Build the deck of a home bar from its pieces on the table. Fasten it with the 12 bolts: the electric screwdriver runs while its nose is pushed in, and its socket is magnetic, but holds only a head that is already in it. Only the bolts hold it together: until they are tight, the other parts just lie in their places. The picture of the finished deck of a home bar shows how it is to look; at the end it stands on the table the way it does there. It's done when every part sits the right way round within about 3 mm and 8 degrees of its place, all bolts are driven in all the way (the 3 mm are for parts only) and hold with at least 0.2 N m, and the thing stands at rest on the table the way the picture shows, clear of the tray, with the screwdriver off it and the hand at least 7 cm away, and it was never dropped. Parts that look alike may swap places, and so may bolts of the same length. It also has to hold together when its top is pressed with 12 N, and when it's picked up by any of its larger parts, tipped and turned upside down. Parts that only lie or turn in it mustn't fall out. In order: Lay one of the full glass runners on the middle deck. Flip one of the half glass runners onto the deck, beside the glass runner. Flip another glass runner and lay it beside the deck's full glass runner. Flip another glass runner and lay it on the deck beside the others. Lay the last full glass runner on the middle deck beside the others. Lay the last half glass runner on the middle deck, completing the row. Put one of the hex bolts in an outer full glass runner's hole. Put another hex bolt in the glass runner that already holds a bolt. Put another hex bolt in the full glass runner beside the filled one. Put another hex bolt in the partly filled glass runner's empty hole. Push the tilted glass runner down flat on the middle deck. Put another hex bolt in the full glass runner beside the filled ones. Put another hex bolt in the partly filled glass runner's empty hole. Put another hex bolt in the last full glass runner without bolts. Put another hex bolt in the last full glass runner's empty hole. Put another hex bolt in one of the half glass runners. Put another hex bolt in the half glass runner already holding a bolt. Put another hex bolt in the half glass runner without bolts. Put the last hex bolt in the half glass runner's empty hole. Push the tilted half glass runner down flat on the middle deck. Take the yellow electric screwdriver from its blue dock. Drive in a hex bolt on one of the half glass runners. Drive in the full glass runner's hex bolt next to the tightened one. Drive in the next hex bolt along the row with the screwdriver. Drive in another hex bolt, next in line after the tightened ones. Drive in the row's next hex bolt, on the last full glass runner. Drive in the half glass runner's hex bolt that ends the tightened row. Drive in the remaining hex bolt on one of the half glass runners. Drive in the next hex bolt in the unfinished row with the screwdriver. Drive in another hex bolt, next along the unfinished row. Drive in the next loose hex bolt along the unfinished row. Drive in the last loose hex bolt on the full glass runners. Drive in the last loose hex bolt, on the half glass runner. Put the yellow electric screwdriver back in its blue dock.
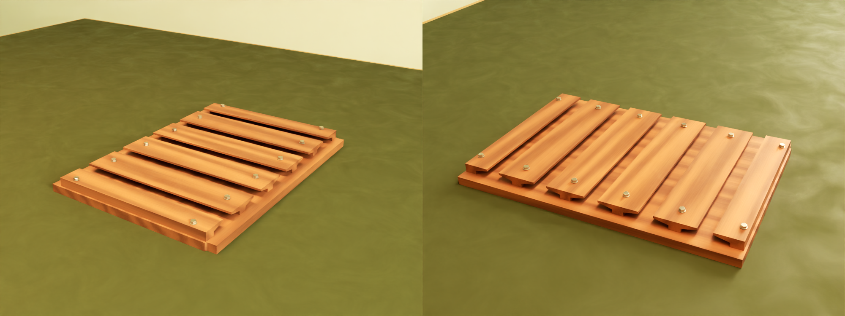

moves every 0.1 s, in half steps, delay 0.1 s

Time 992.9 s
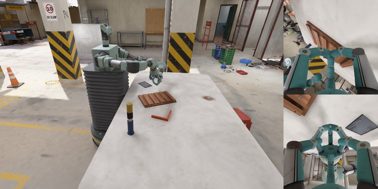C527 R538636605525582551441471575045t500467643i525515643m475515643e484578517 L538655604467566432529575559000t500509631i507497631m493496631e507619693

Rt500500499i500500499m500500499
Ri500500499m500500499
Rt500501499i500500499m500500499
Rt500501499i500500499m500500499
Rt500501498i499499498m501500498
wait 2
Rt500500499i500500499m500500499
Ri500500499
Ri500500499
Rt500501499i500500499m500499499
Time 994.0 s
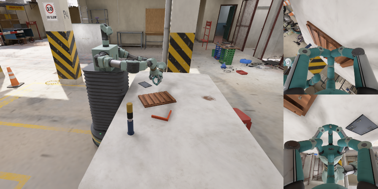C527 R538636605525582551440472575041t500469639i524514639m476514639e484579517 L538655604467566432529575559000t500509631i507497631m493496631e507619693

R496506496t500501498i500500498m501499498
R494516490i499500498m501499498
R489536482t500501497i499499497m501499497
R487552477t500506495i492495491m508496491
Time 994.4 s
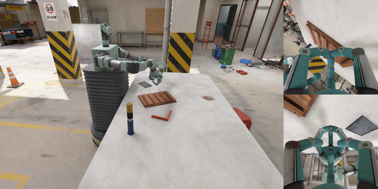C527 R538638604525582551440472575039t500470637i523513637m477513637e484579517 L538655604467566432529575559000t500509631i507497631m493496631e507619693

R487560481t500509493m507496492
R492558490t500513494i490495494m509495494
R498548500t500509497i494497498
R504536506i497498500e509520514
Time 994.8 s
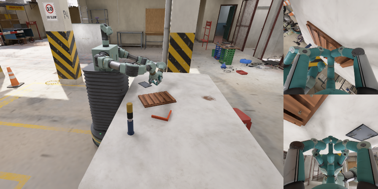C527 R537647601525582551440471575018t500481630i514508629m486508629e482584514 L538655604467566432529575559000t500509631i507497631m493496631e507619693

R504526510i499499500m502499500
R504518510t500502500i498499500m502499500
Rt500502500m502499500
R500506504t500503500i497498500m503498500
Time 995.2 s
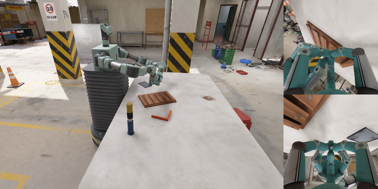C527 R538651602525582551440472575011t500485630i511506628m489507628e483587516 L538655604467566432529575559000t500509631i507497631m493496631e507619693

Rt500503500
Rt500503500i497498500m503498500
Rt500498503i504502504m496502504
hold
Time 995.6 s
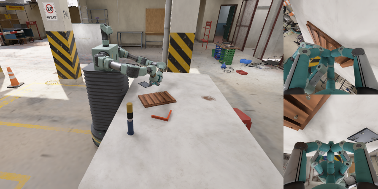C527 R538652603525582551440472575004t500488630i509505629m492505629e483587516 L538655604467566432529575559000t500509631i507497631m493496631e507619693

Ri505503504
Ri502501502
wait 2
Ri500500499
R496496502
R496496502500500502500
hold
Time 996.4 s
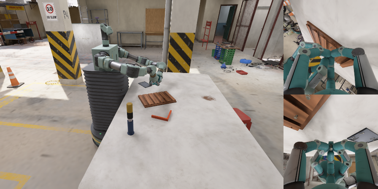C527 R538652603525582551440472575013t500485633i513507632m487507632e483587516 L538655604467566432529575559000t500509631i507497631m493496631e507619693

hold
hold
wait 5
R498498502500500498500
hold
